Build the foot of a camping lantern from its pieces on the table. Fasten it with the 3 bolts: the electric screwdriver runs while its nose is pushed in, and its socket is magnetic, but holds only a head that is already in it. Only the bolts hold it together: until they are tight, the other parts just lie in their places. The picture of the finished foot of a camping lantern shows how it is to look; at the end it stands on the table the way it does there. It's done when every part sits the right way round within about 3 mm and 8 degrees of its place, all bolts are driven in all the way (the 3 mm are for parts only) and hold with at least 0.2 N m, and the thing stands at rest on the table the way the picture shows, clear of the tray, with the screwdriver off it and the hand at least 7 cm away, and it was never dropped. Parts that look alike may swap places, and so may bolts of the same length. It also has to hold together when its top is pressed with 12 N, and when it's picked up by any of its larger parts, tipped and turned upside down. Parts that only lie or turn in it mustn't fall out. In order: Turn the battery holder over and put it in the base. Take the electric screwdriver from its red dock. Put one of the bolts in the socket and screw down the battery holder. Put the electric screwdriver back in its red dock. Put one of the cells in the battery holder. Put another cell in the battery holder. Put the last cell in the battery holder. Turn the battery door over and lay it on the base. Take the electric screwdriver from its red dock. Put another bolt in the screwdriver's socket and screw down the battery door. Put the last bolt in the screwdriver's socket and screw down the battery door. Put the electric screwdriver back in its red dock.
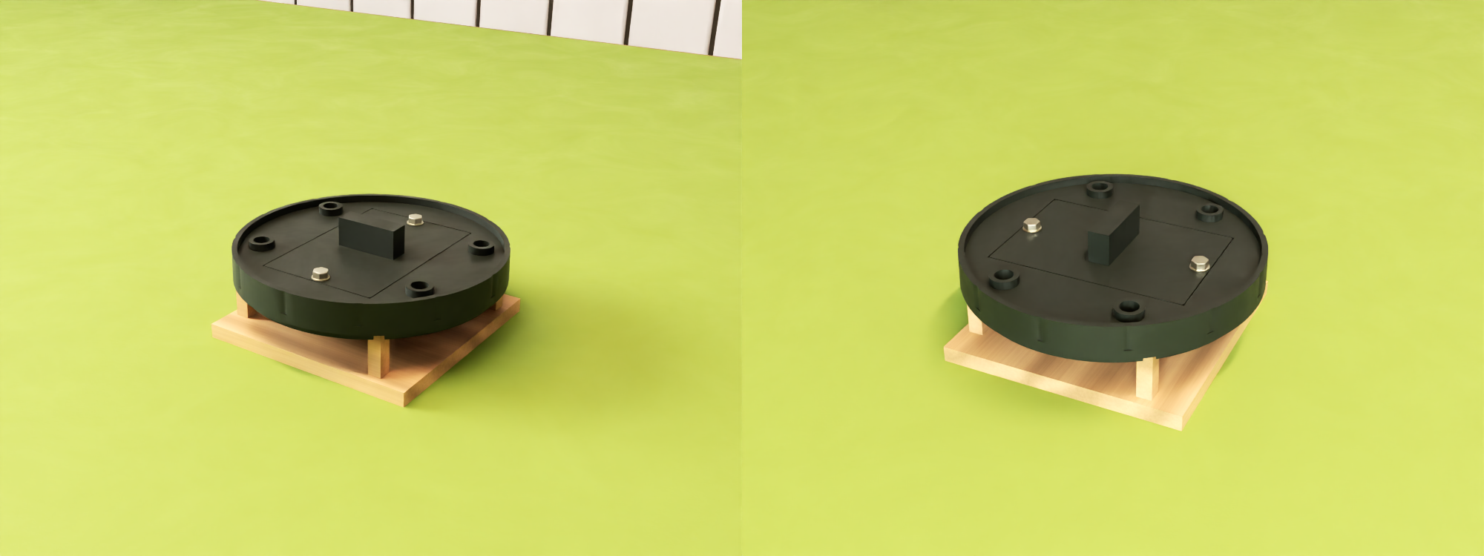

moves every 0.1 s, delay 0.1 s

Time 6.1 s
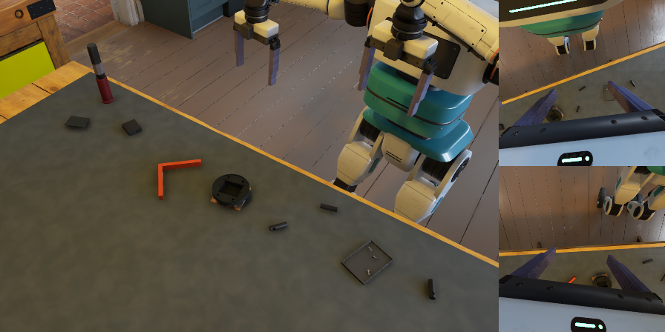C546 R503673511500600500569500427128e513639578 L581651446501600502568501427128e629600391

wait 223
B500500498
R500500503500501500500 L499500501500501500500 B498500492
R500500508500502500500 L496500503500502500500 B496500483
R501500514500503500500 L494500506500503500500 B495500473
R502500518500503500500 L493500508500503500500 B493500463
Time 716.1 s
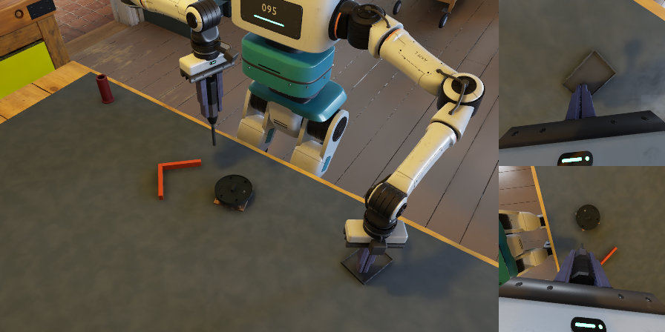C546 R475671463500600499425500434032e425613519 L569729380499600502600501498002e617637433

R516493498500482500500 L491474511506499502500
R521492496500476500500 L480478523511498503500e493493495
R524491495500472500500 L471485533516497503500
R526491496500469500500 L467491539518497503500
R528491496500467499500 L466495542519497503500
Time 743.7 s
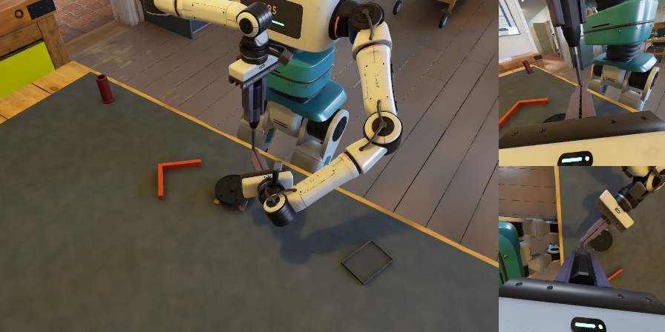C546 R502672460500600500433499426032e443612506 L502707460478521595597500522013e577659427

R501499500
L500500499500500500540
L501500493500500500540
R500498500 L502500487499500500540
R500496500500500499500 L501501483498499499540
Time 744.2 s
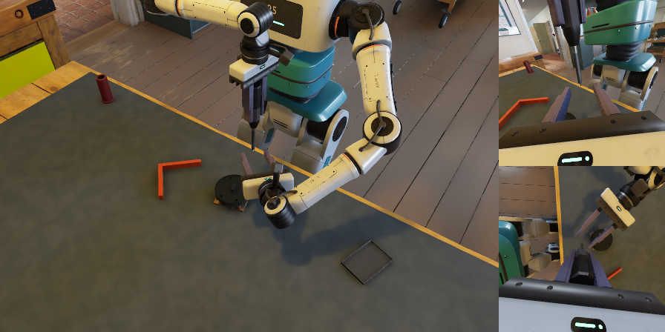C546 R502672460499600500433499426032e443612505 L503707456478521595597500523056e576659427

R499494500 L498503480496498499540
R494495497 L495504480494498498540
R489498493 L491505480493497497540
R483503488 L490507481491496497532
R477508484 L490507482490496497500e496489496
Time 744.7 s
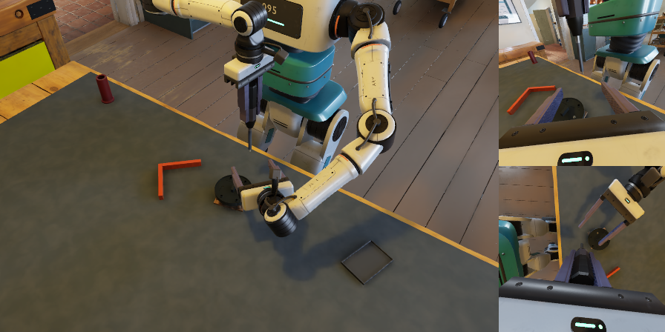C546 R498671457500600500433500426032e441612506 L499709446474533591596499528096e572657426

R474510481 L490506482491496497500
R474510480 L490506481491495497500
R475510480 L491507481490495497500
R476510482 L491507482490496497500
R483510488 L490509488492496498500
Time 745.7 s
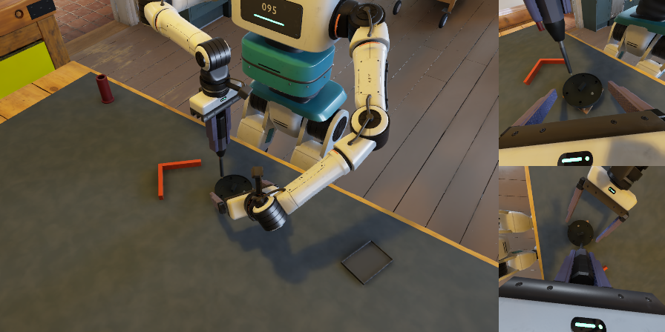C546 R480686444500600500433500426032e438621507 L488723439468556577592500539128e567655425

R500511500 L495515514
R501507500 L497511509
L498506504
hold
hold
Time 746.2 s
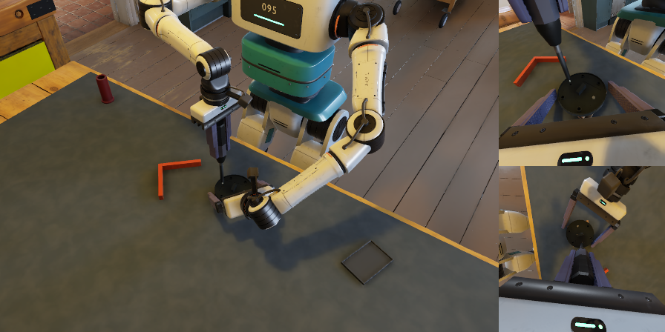C546 R480690444500600500433500426032e438623507 L486728443468556577592500539128e566658427

R500499500 L501499500500500500460
L501499500500500500460
L500500499500500500460
hold
L500500500500500500460
L500500501500500500460
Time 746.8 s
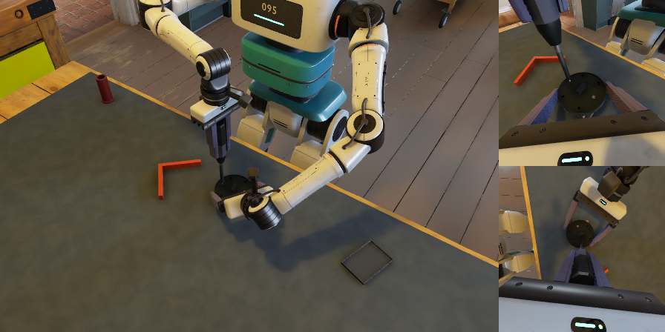C546 R480690444500600500433500426032e438623507 L487728443468555577592500539109e566658427

L500500501500500500490
L500500500500500500490
L500500500500500500490
hold
hold
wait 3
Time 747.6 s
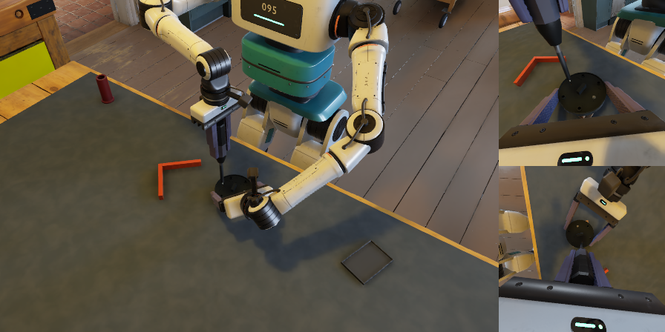C546 R480690444500600500433500426032e438623507 L487728443468556577592500539109e566658427

hold
hold
hold
hold
hold
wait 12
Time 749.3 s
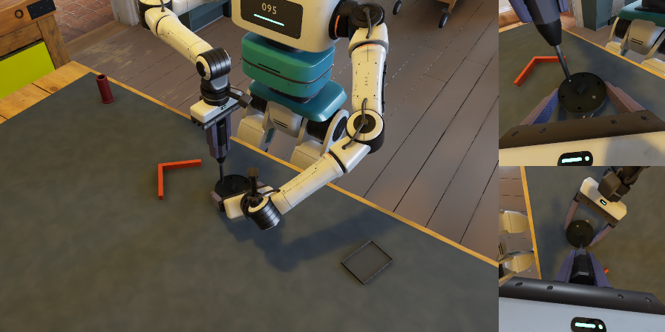C546 R480690444500600500433500426032e438623507 L487728443468556577592500539109e566658427

hold
hold
hold
hold
hold
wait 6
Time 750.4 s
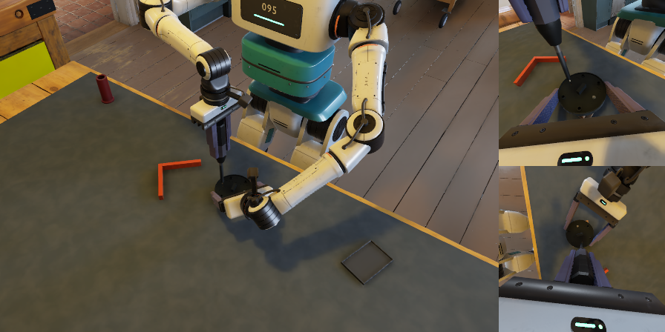C546 R480690444500600500433500426032e438623507 L487728443468556577592500539109e566658427

hold
hold
hold
hold
hold
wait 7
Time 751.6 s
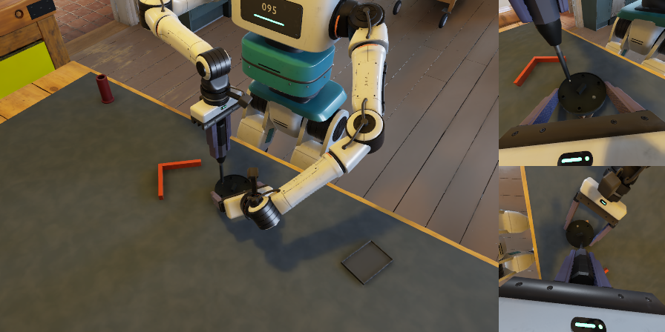C546 R480690444500600500433500426032e438623507 L487728443468556577592500539109e566658427

hold
hold
hold
hold
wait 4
R500500500
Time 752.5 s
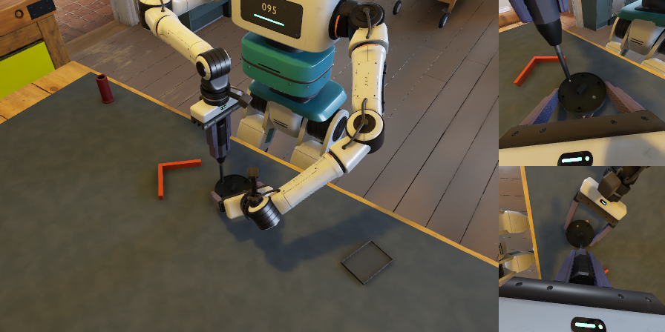C546 R480690444500600500433500426032e438623507 L487728443468556577592500539109e566658427

R500502500
R501503500
R501502500
hold
hold
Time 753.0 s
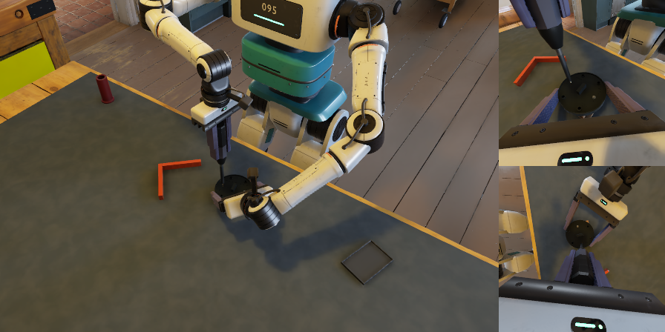C546 R480691444500600500433500426032e438624507 L487728443468556577592500539109e566658427

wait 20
R500500500499500500500
R500502500
R500503500
R500503499
hold
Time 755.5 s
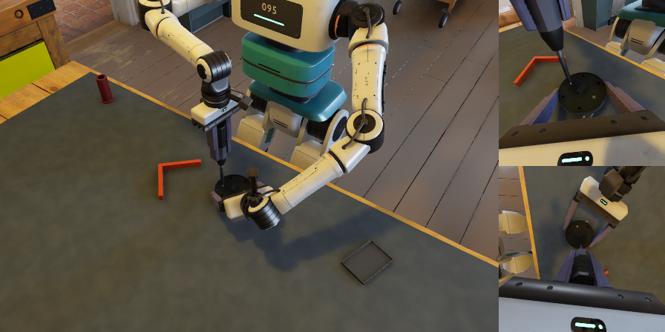C546 R480692444500600499433499426032e438624507 L487728443468556577592500539109e566658427

hold
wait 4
R501501499
R501500499
R501500500
R500499502
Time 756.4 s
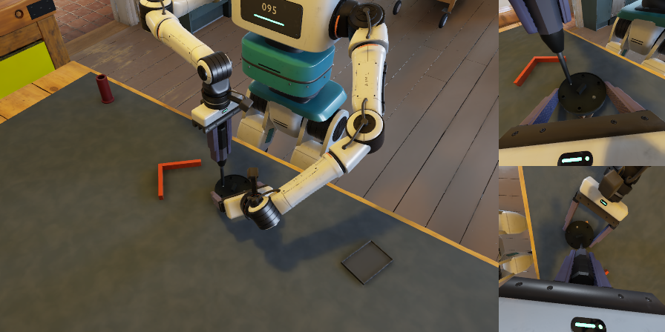C546 R480692443500600499433499426032e438624506 L487728443468556577592500539109e566658427

R499498502
R498498501
hold
R498499500501500500500
R498499499
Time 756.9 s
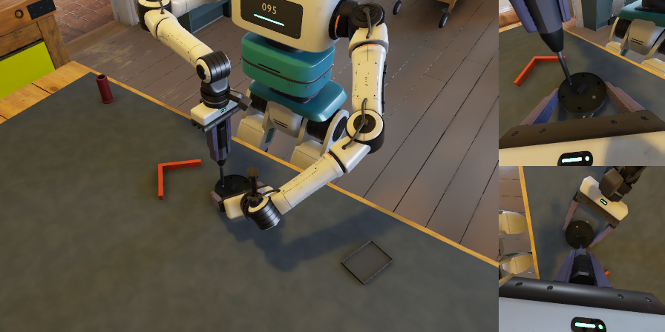C546 R480692444501600499433499426032e437624507 L487728443468556577592500539109e566658427

R499499498
R501499499
R502499499
hold
R501498501
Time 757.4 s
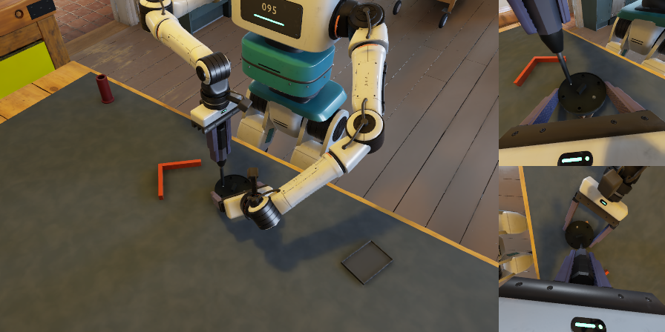C546 R480692443500600500433500426032e438624506 L487728443468556577592500539109e566658427

R501498502
R500499502
R499499502
hold
R498499501
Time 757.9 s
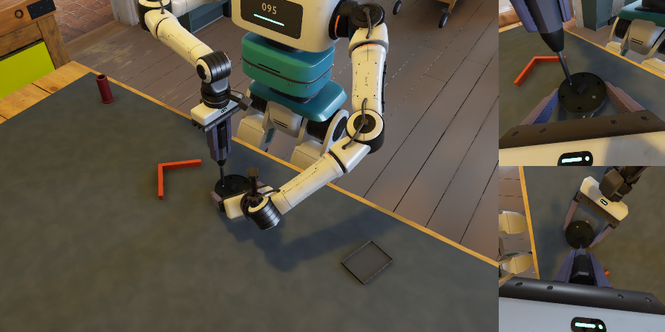C546 R480692444500600499433499426032e437624507 L487728443468556577592500539109e566658427

R498499500
R499499499
R500499499
R501500500
hold
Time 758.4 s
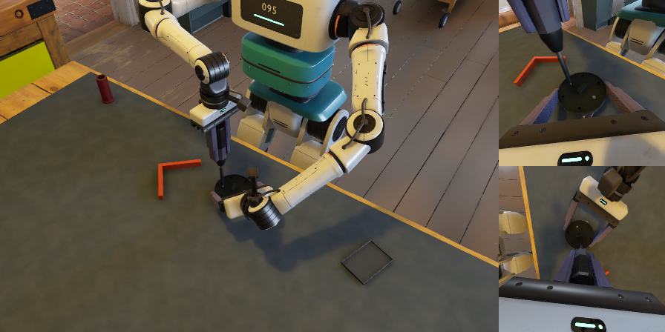C546 R480692444501600499433500426032e437625507 L487728443468556577592500539109e566658427

R501499501
R500499501
R500500501
hold
hold
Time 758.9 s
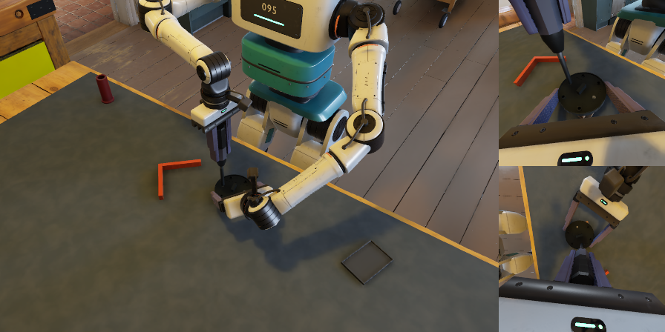C546 R480693444500600499433499426032e437625507 L487728443468556577592500539109e566658427

hold
hold
hold
hold
R500500500
R500502500
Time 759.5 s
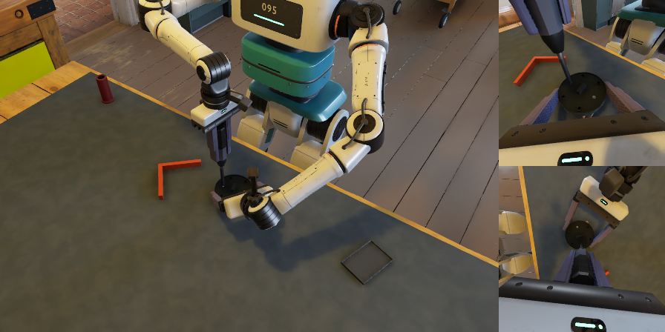C546 R480693444501600499433499426032e437625507 L487728443468556577592500539109e566658427

R500504501
R500505501
hold
hold
R499504501
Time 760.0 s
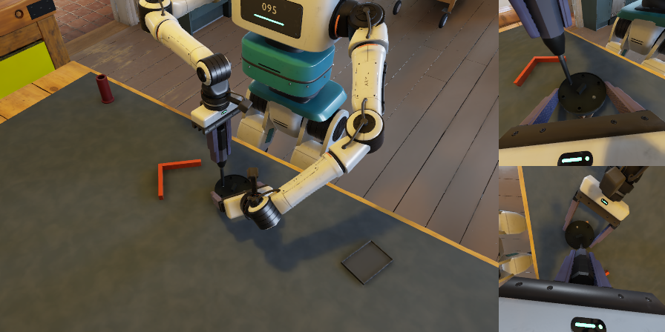C546 R480694444500600499433499426032e437625507 L487728443468556577592500539109e566658427

hold
hold
R500504500
hold
R500505501
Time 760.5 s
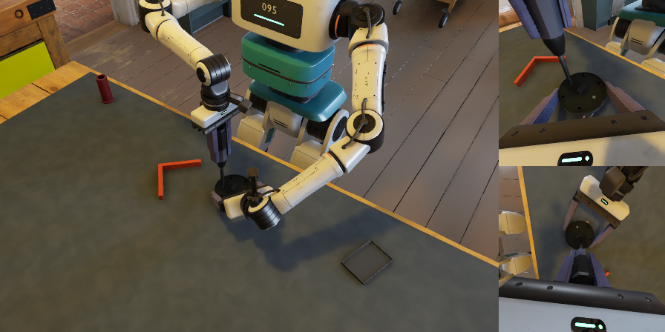C546 R480694444501600499433499426032e438625507 L487728443468556577592500539109e566658427

hold
hold
hold
hold
hold
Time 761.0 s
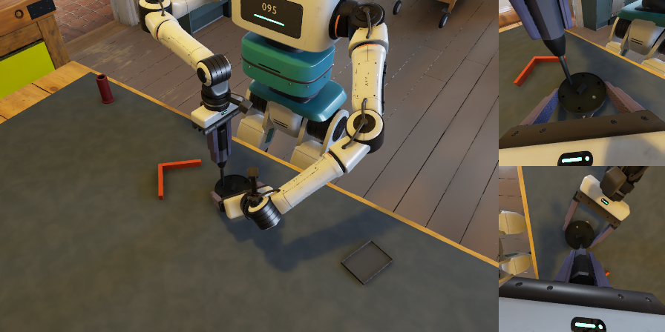C546 R480694444500600499433499426032e437625507 L487728443468556577592500539109e566658427

hold
R499505500
hold
hold
hold
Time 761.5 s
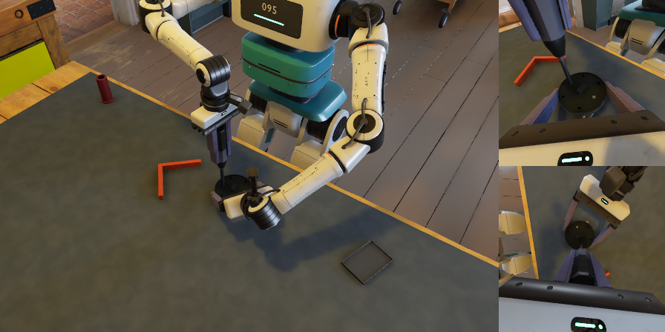C546 R480694444501600499433500426032e437626507 L487728443468556577592500539109e566658427

hold
hold
hold
hold
hold
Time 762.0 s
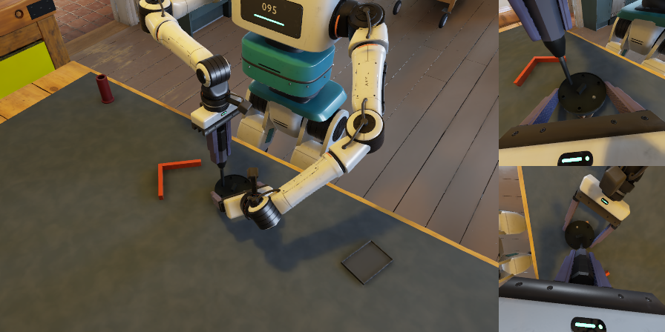C546 R480694444501600499433500426032e437626507 L487728443468556577592500539109e566658427

hold
hold
hold
hold
R500504501
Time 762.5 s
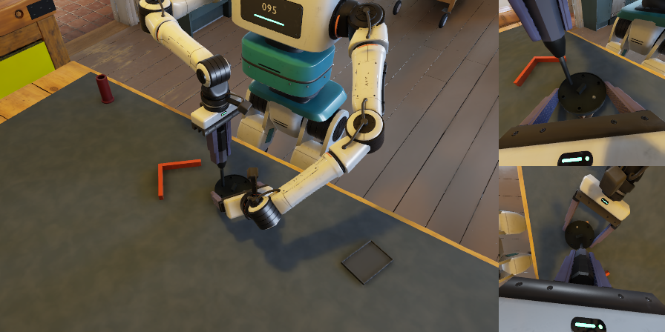C546 R480694444501600499433500426032e437626507 L487728443468556577592500539109e566658427

hold
hold
hold
R499504500
hold
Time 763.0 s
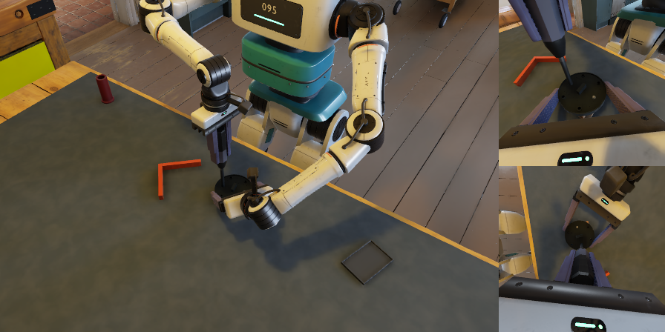C546 R480695444501600499434500425032e438626507 L487728443468556577592500538109e566658427

R499505501
hold
R500504501
hold
hold
hold
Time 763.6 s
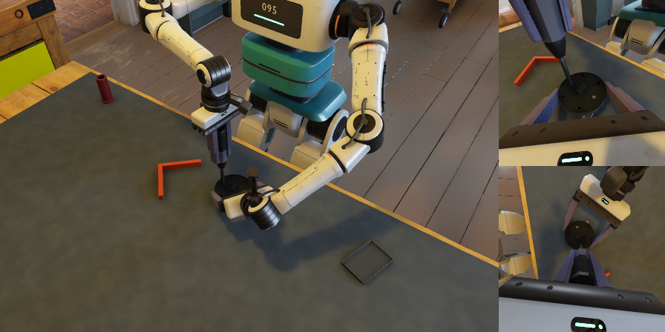C546 R480695444500600499433499426032e437626507 L487728443468556577592500539109e566658427

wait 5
R499505500
hold
hold
R500504501
hold
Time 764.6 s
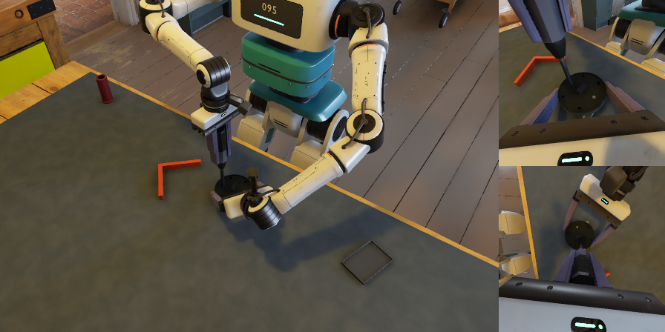C546 R480695444501600499433499426032e437626507 L487728443468556577592500539109e566658427

hold
hold
R499505500
hold
hold
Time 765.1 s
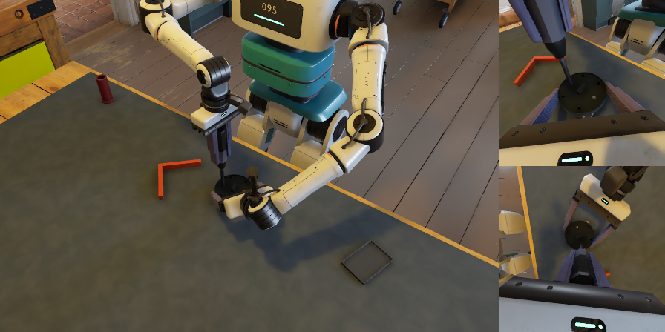C546 R480695444501600499433500426032e437626507 L487728443468556577592500539109e566658427

hold
hold
hold
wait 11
R500504501
R500501501
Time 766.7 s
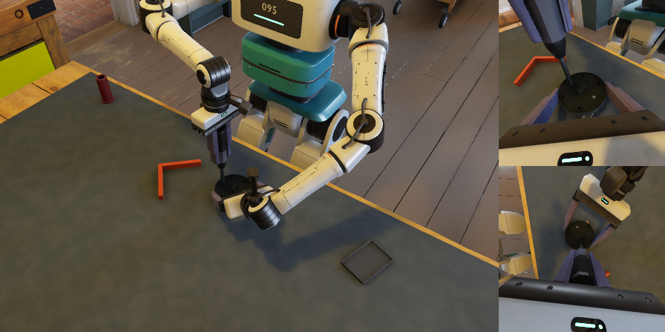C546 R480695444501600499433499426032e438626507 L487728443468556577592500539109e566658427

R500496500
R500491500
R500485500
R500481500
R500485500
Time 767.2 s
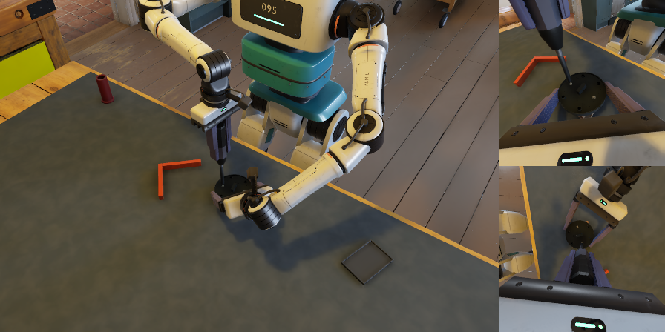C546 R480689444500600499433500426032e438623507 L487728443468556577592500539109e566658427

R500491500
hold
hold
hold
hold
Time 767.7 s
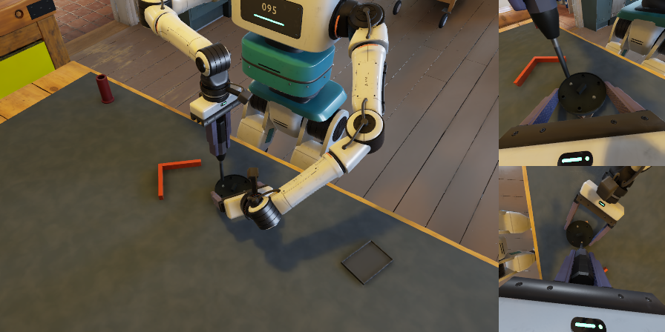C546 R480687444500600499433500426032e438622507 L487728443468555577592500539109e566658427

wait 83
L500500500499500500519
hold
hold
hold
hold
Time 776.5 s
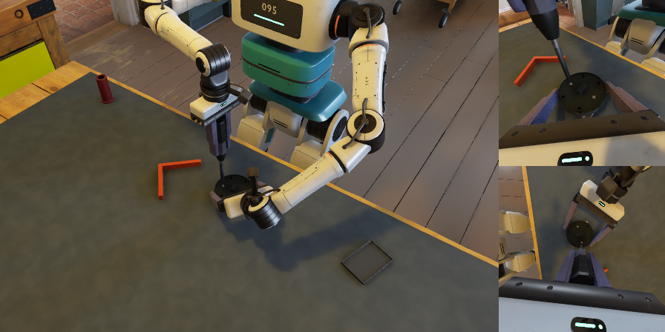C546 R480687444500600499433500426032e438622507 L487728443468556576592501539128e567658427

hold
R500496500 L501499500
R500491501 L502497498
R499482502 L502494495
R495473506500499500500 L503490490
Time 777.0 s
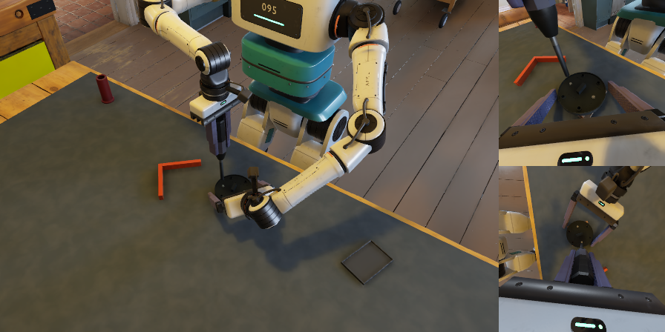C546 R480685444500600499433500426032e438620507 L487727442468556576592501539128e567657426

R488467512500498500500 L505485485
R478469521500497500500 L508479481e501487495
R470473527500496500500 L509476479
R467477530500496500500 L510475477
R467478531501496500500 L510475477
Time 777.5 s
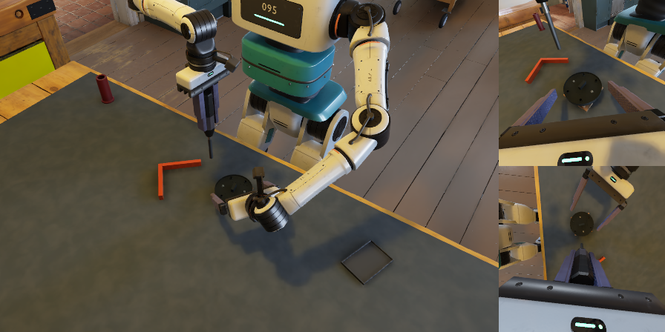C546 R471670453500600498436499423032e429614515 L490718434468556576592501539128e568652424

R468478532501496500500 L511476477
R469476532501496500500 L511476478
R470476532501496500500e481486535 L511476478
R470476533501496500500e483483537 L510477479
R469476534501495500500e486481540 L508480483
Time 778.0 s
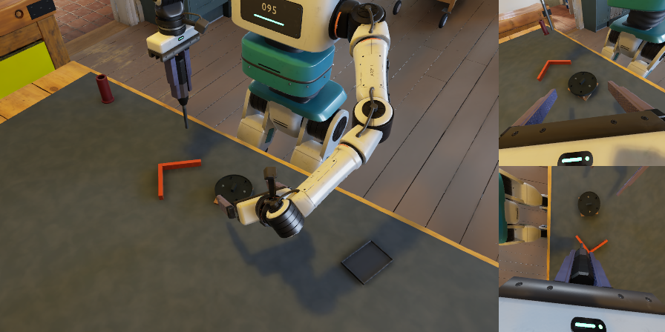C546 R452657472501600498443499418032e413607538 L497703419467556576592501539128e566645423

R468476534501495500500e488484541 L505484487
R467477533501496500500e491485541 L503490491
R466479532501496500500e493489540 L502495495
R466482533500496500500e495491540
R466486534500496501500
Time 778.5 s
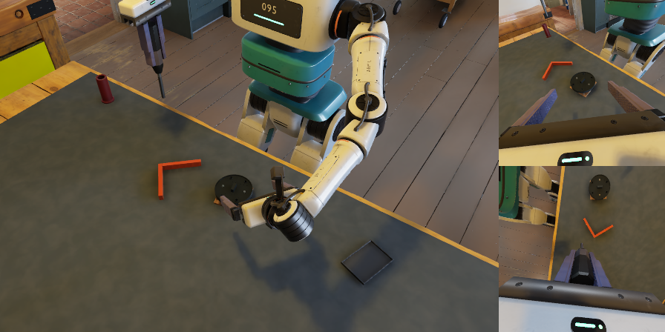C546 R434645491501600499450499413032e408600562 L499697414468556576592501539128e563643423

R466490536500495501500e496502539
R465497537501495500500e498503541 L500500500
R463503535501496500500
R462509533501496500500
R464517533501495500500
